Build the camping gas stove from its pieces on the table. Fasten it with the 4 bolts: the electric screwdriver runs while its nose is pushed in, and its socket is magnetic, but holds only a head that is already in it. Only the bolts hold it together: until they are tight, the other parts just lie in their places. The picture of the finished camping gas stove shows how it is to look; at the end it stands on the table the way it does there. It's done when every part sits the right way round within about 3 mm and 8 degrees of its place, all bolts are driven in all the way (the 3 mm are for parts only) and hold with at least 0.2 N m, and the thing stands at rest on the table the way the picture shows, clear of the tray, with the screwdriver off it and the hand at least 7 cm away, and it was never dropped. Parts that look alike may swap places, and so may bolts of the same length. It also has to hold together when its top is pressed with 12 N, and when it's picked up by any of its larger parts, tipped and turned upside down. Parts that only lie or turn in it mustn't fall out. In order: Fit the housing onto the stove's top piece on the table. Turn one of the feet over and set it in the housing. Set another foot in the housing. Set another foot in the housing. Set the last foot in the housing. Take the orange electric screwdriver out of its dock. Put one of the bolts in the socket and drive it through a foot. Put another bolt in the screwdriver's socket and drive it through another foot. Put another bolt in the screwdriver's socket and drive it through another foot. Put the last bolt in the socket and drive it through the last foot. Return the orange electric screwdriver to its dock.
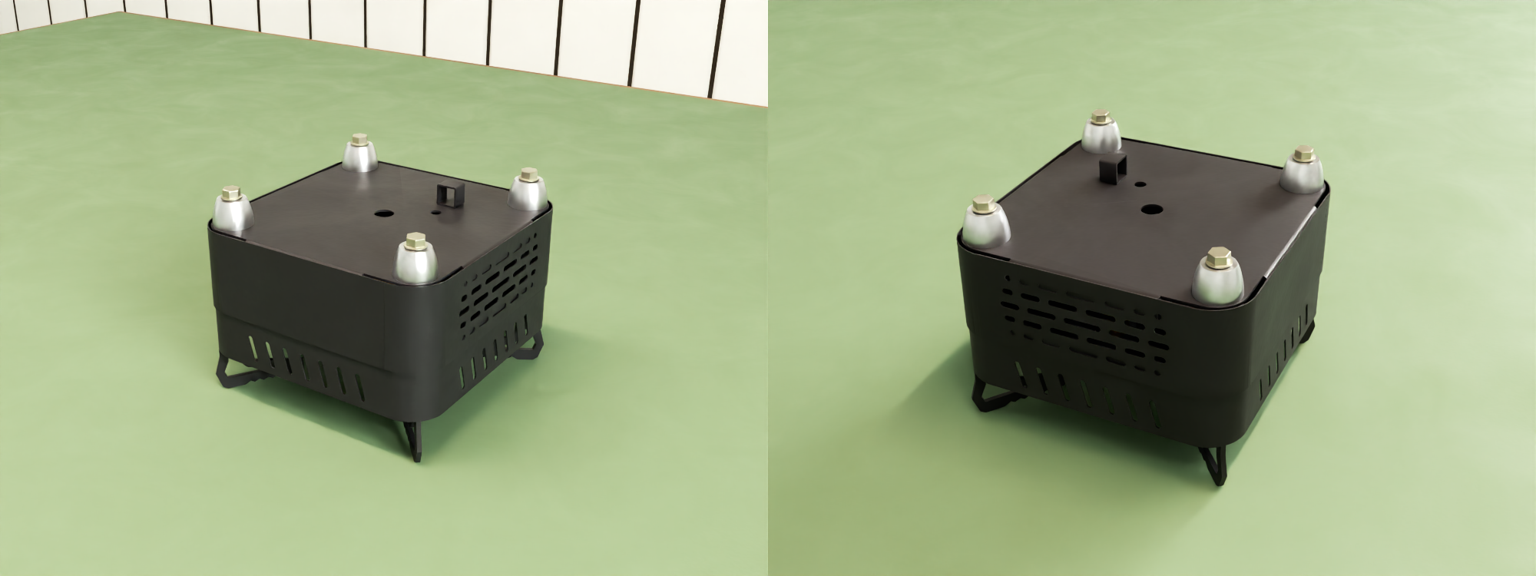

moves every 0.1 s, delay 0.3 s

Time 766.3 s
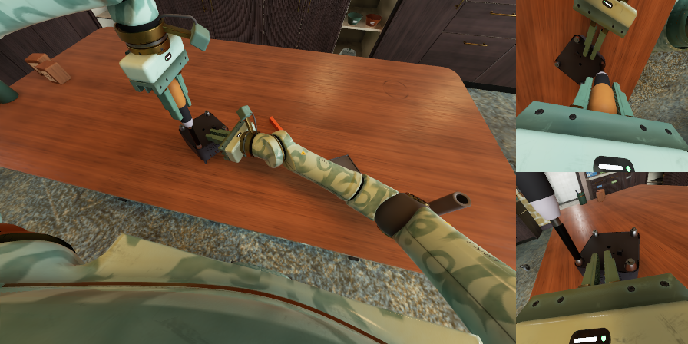C561 R462599337414527544545498589010e571586273 L456568327499600500475500403035e389525301 E514560

hold
hold
hold
hold
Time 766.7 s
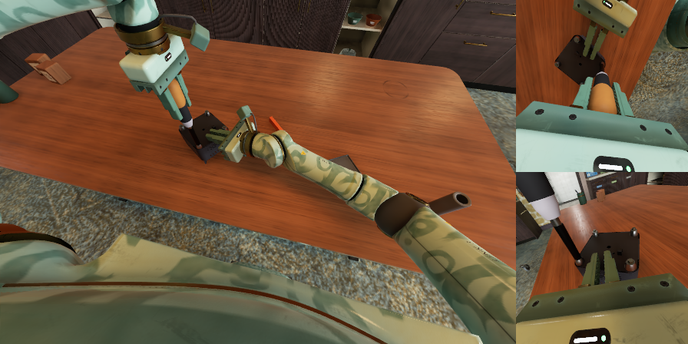C561 R462599337414527544545498589010e571586273 L456568327499600500475500403035e389525301 E514560

hold
hold
hold
hold
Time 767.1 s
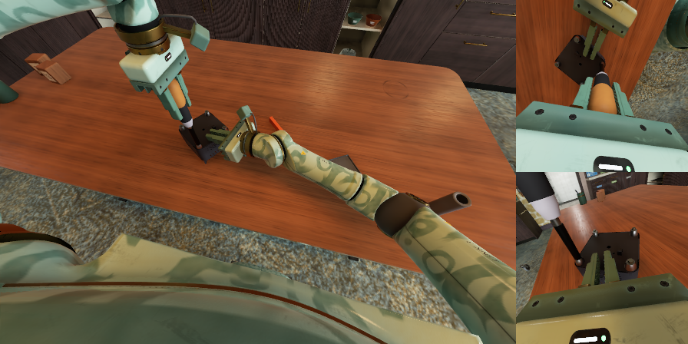C561 R462599337414527544545498589010e571586273 L456568327499600500475500403035e389525301 E514560

hold
hold
hold
hold
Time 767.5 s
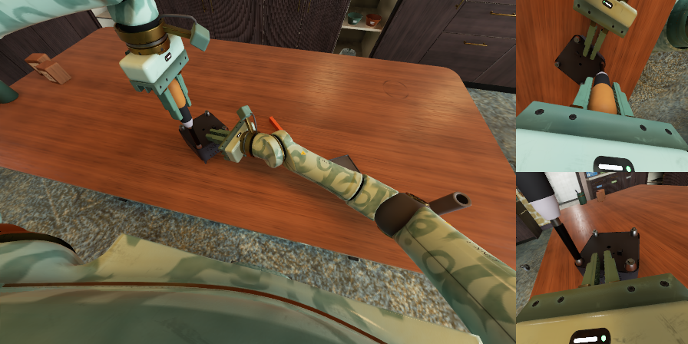C561 R462599337414527544545498589010e571586273 L456568327499600500475500403035e389525301 E514560

hold
hold
hold
hold
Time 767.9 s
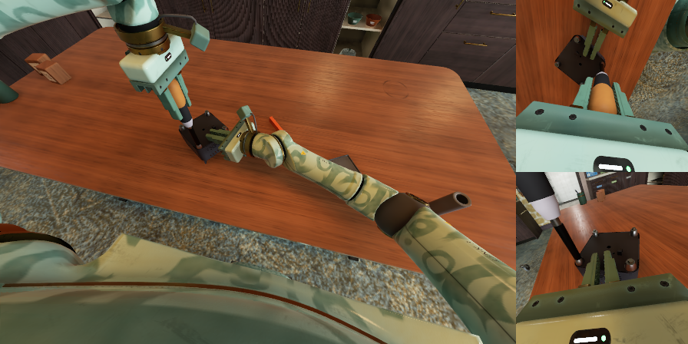C561 R462599337414527544545498589010e571586273 L456568327499600500475500403035e389525301 E514560

hold
hold
hold
hold
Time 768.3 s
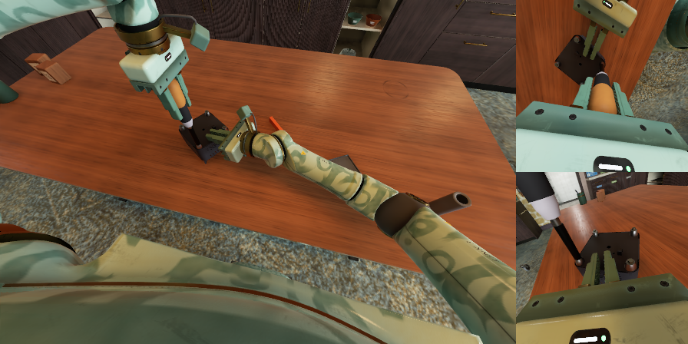C561 R462599337414527544545498589010e571586273 L456568327499600500475500403035e389525301 E514560

hold
hold
hold
hold
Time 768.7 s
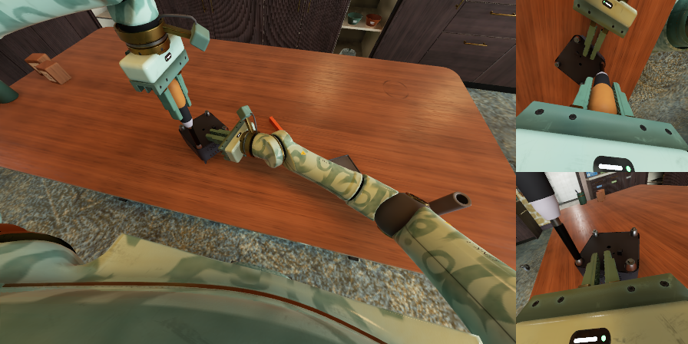C561 R462599337414527544545498589010e571586273 L456568327499600500475500403035e389525301 E514560

L499500500
L499497500
L499494500
L499491500
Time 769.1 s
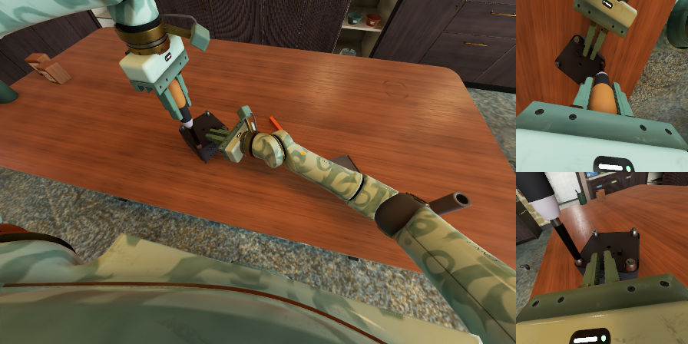C561 R462599337414527544545498589010e571586273 L456568327499600500475500403035e389525301 E514560

L499482500
L501477501
L511476508
L521479517
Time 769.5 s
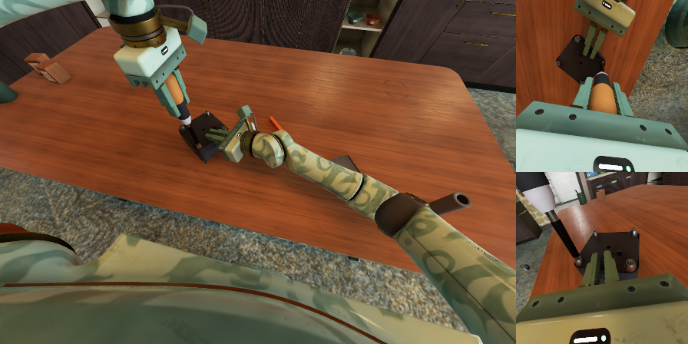C561 R462599336414527544545498589010e571586273 L455565326499600500475499403035e389524300 E514560

L531488524
L536498527
L534507526
L528512523
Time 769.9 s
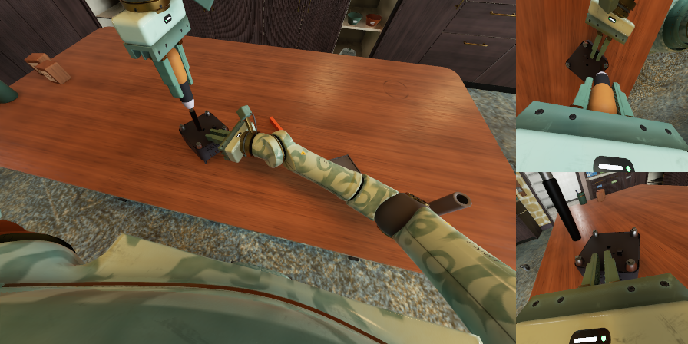C561 R462599337414527544545498589010e571586273 L463556333499600499475499403035e398517306 E514560

L517515514
L508513506
L502507501
hold
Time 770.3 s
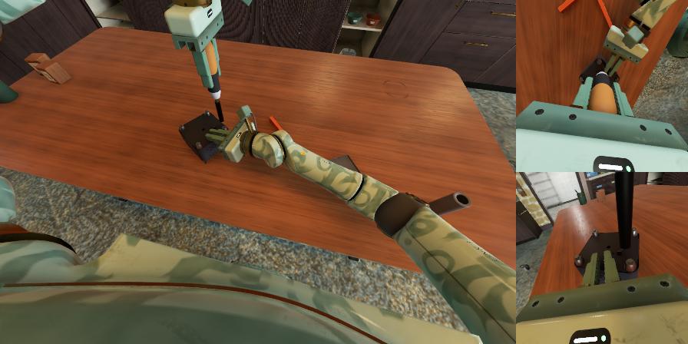C561 R462599337414527544545498589010e571586273 L474560342498600499475499403035e409520313 E514560

hold
hold
hold
hold
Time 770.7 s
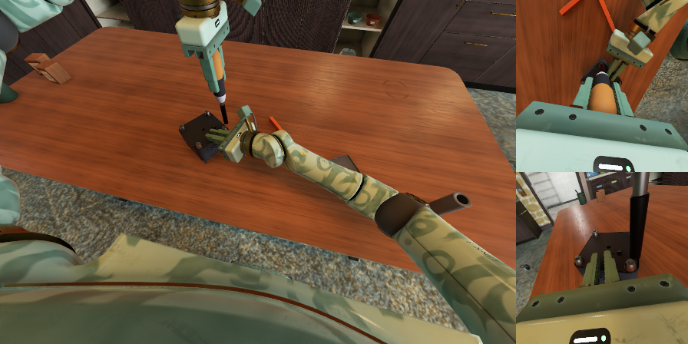C561 R462599337414527544545498589010e571586273 L475562342499600500475500403035e410521313 E514560

hold
hold
hold
hold
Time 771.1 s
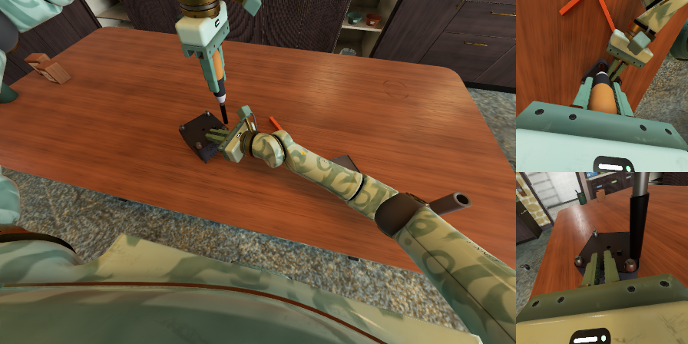C561 R462599337414527544545498589010e571586273 L475562342499600500475499403035e410521313 E514560

hold
hold
hold
hold
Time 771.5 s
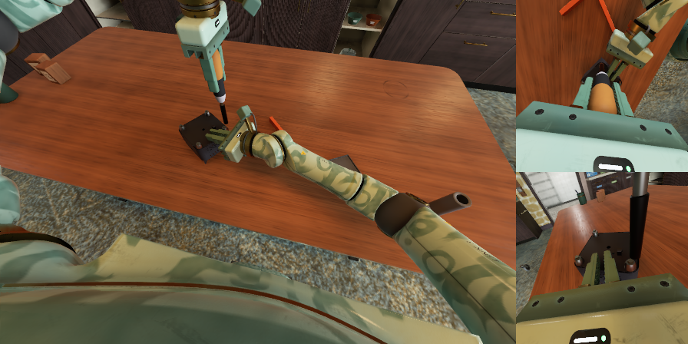C561 R462599337414527544545498589010e571586273 L475562342499600500475499403035e410521313 E514560

hold
hold
hold
hold
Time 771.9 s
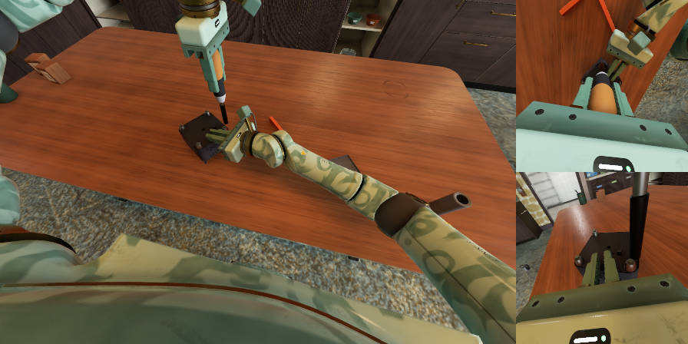C561 R462599337414527544545498589010e571586273 L475562342499600500475499403035e410521313 E514560

hold
hold
hold
hold
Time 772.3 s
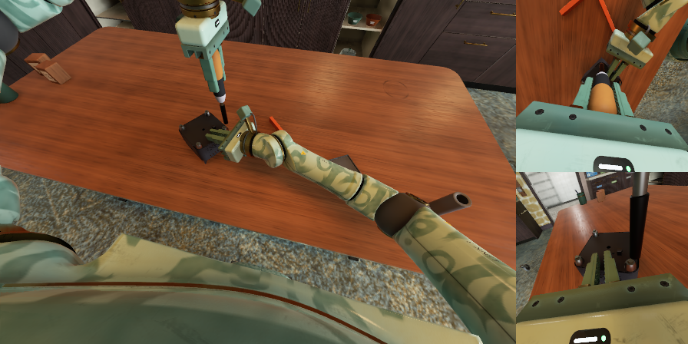C561 R462599337414527544545498589010e571586273 L475562342499600500475499403035e410521313 E514560

hold
hold
hold
hold
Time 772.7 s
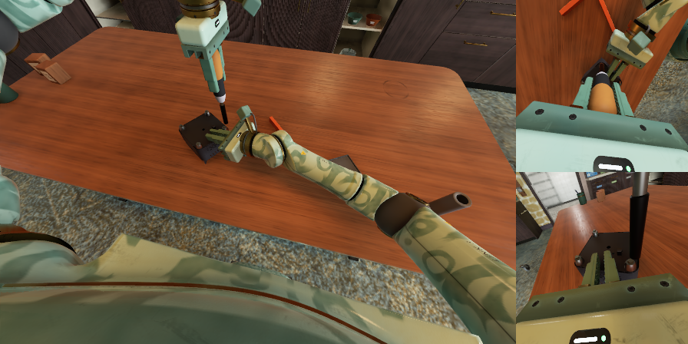C561 R462599337414527544545498589010e571586273 L475562342499600500475499403035e410521313 E514560

hold
hold
hold
hold
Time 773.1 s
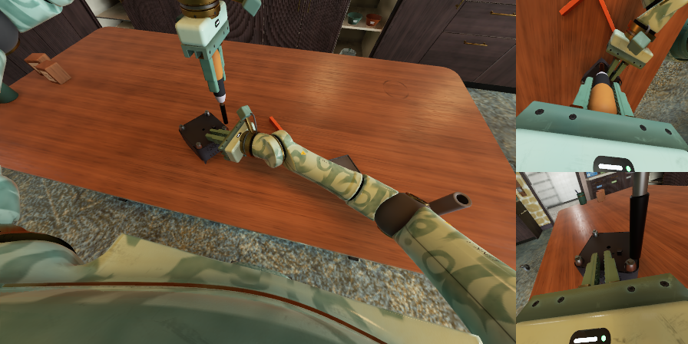C561 R462599337414527544545498589010e571586273 L475562342499600500475499403035e410521313 E514560

hold
hold
L499500500
L495504501
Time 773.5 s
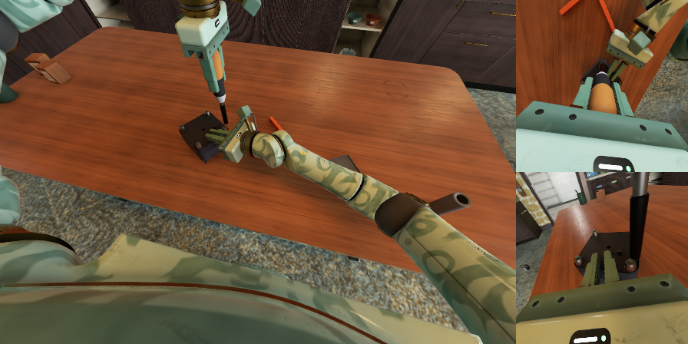C561 R462599337414527544545498589010e571586273 L475562342499600500475499403035e410521313 E514560

L492507501
L493507501
L497506500
L499505500
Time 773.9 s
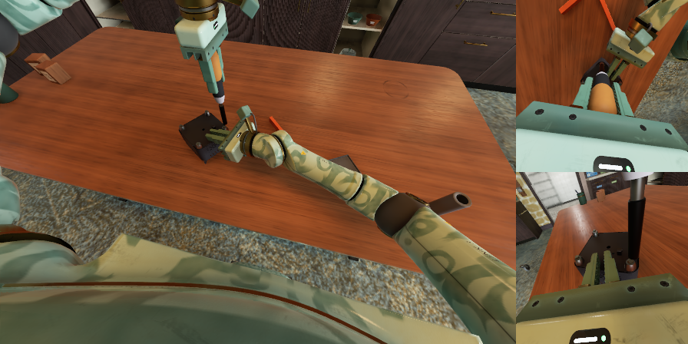C561 R462599337414527544545498589010e571586273 L474564343499600500475500403035e409522313 E514560

L500504500
L500504500
L500506500
L500508500
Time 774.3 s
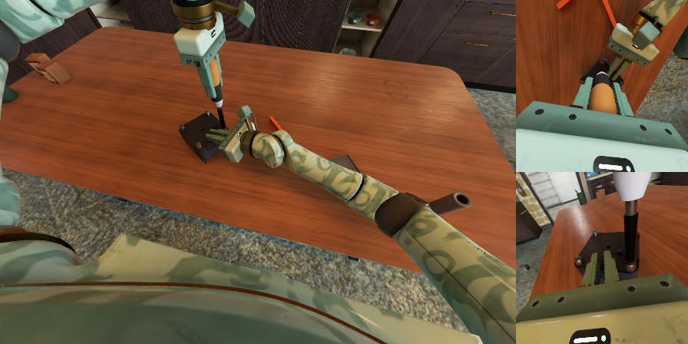C561 R462599337414527544545498589010e571586273 L472566343499600500475500403035e407524313 E514560

L500508500
L499507500
hold
hold
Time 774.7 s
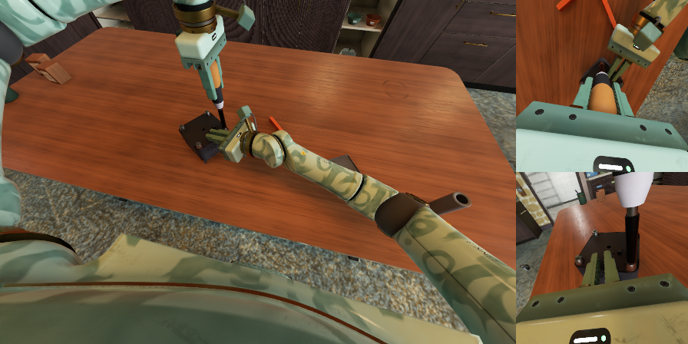C561 R462599337414527544545498589010e571586273 L472568343499600499475499403035e407525313 E514560

hold
hold
hold
L500508502
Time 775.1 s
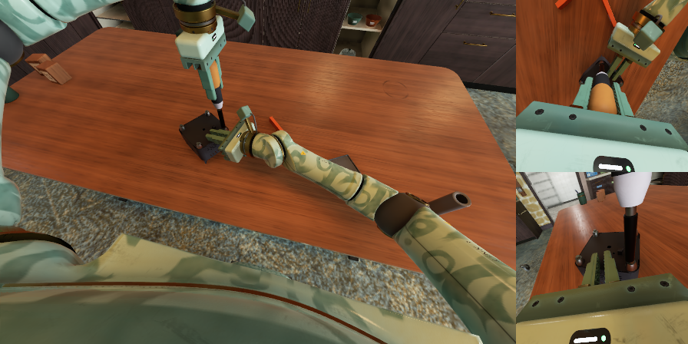C561 R462599337414527544545498589010e571586274 L473568343500600500475500403035e407525313 E514560

L498507500
hold
L499506500
hold
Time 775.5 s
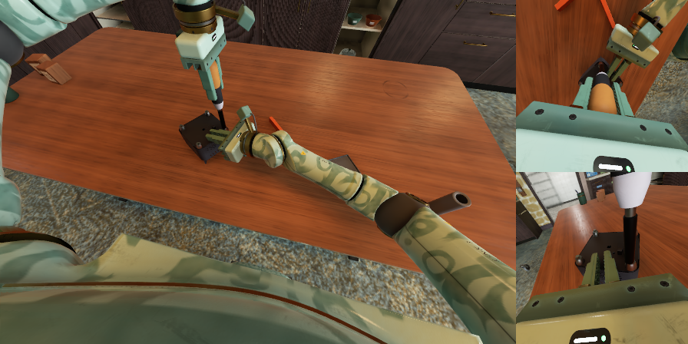C561 R462599337414527544545498589010e571586274 L472568343499600501475500403035e407525313 E514560

L501505500
hold
hold
hold
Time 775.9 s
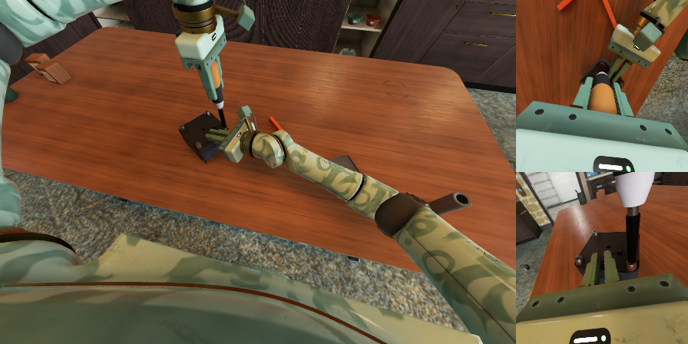C561 R462599336414527544545498589010e571586273 L472568343499600499475499403035e407525313 E514560

hold
hold
hold
hold
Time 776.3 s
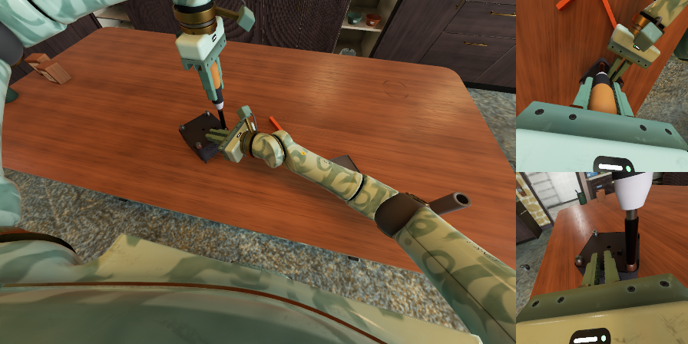C561 R462599337414527544545498589010e571586273 L473568343500600500476500403034e407525313 E514560

hold
hold
hold
L499504500
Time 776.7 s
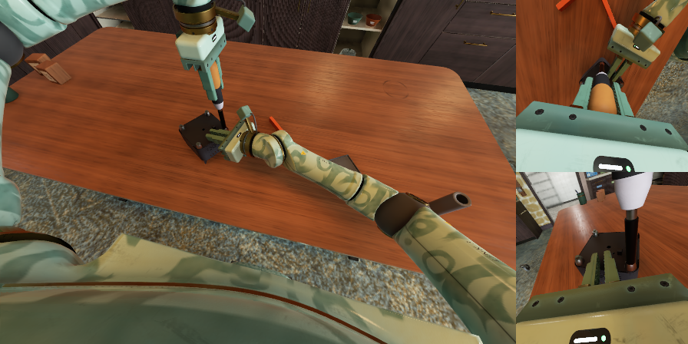C561 R462599337414527544545498589010e571586273 L473568343500600500475500403034e407525313 E514560

hold
L499502500
L499498500
L499495500
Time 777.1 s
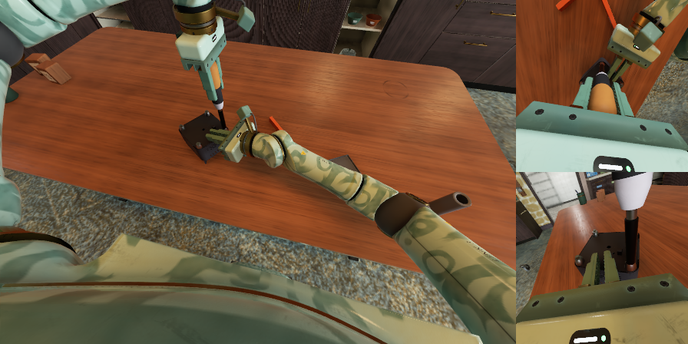C561 R462599337414527544545498589010e571586273 L473568343500600500475500403034e407525313 E514560

L499492501
L497484502
L495479505
L487482516
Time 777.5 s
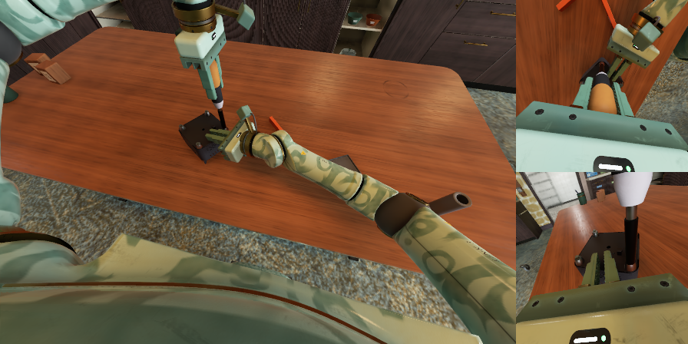C561 R462599337414527544545498589010e571586273 L472566343499600499475499403034e407524313 E514560

L478489528
L473499533
L475506530
L481507522
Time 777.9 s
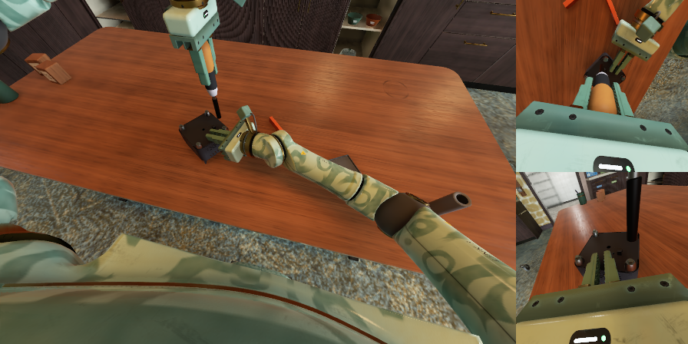C561 R462599337414527544545498589010e571586273 L467560349499600499475499403034e407521312 E514560

L488505514
L494502507
L498501502
hold
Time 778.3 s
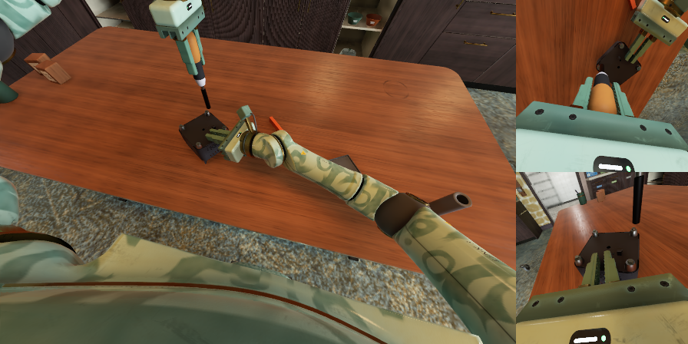C561 R462599336414527544545498589010e571586273 L459562359499600499475499403034e406524312 E514560

hold
hold
hold
hold
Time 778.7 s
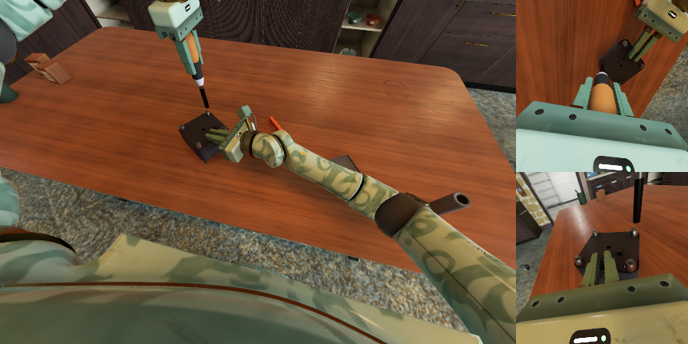C561 R462599337414527544545498589010e571586273 L458563360499600500475500403034e406524312 E514560

hold
hold
hold
hold
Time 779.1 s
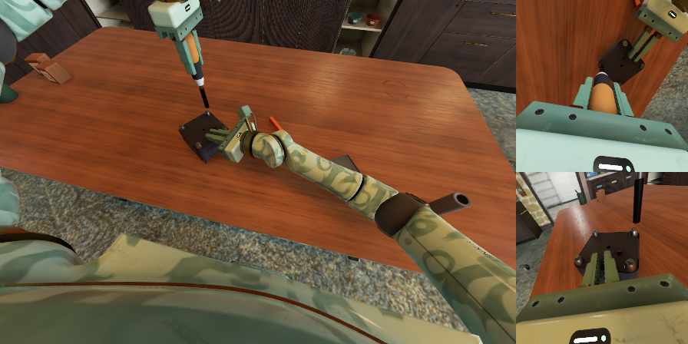C561 R462599337414527544545498589010e571586273 L458563360499600500475499403034e406524312 E514560

hold
hold
hold
hold
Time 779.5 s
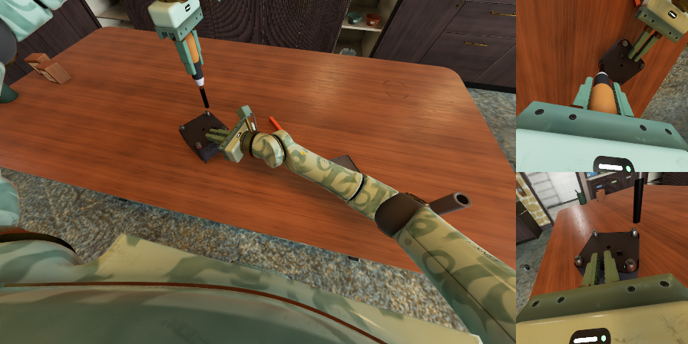C561 R462599337414527544545498589010e571586273 L458563360499600500475499403034e406524312 E514560

hold
hold
hold
hold
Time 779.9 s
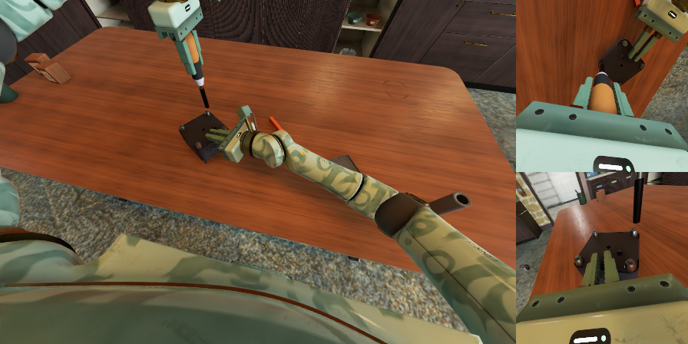C561 R462599337414527544545498589010e571586273 L458563360499600500475499403034e406524312 E514560

hold
hold
hold
hold
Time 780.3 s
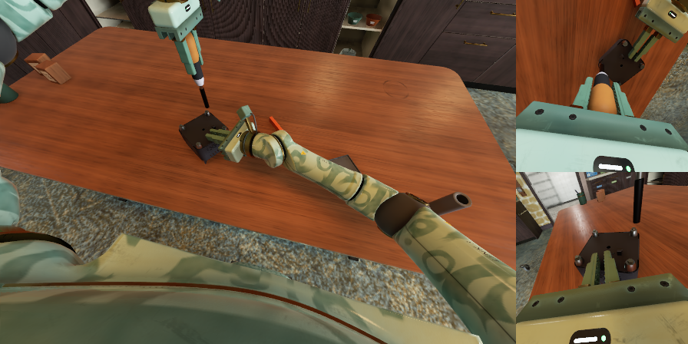C561 R462599337414527544545498589010e571586273 L458563360499600500475499403034e406524312 E514560

hold
hold
hold
hold
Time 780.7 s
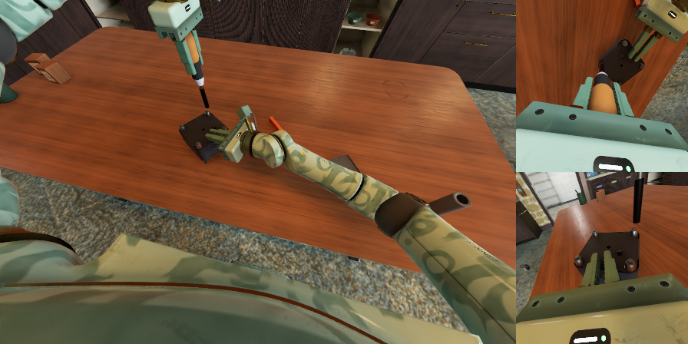C561 R462599337414527544545498589010e571586273 L458563360499600500475499403034e406524312 E514560

hold
hold
L498501500
L495505500
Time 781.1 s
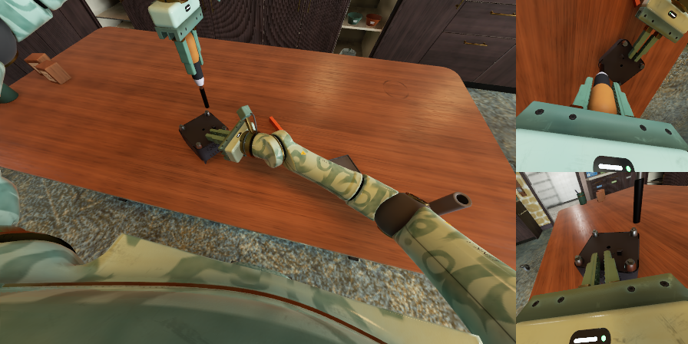C561 R462599337414527544545498589010e571586273 L458563360499600500475499403034e406524312 E514560

L495507501
L497507500
L500505500
L500505500
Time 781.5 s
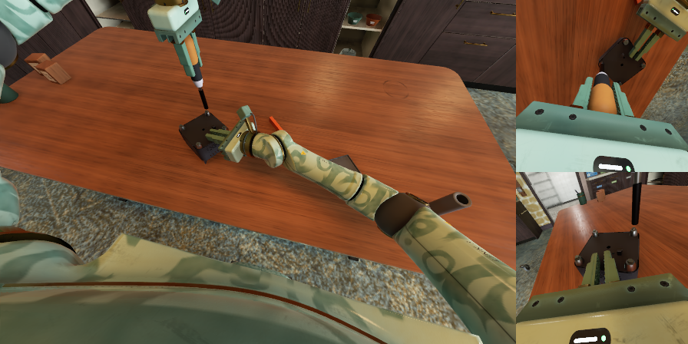C561 R462599337414527544545498589010e571586273 L457564360499600500475499403034e405525312 E514560

L500504500
L500505500
L500507500
L499508500
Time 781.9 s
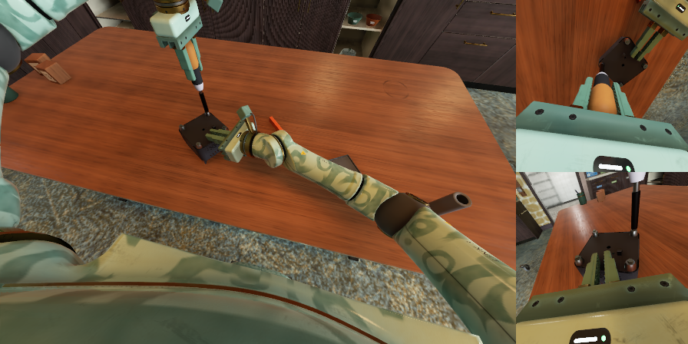C561 R462599337414527544545498589010e571586273 L457567360499600500475500403034e404527312 E514560

L499508501
hold
hold
hold
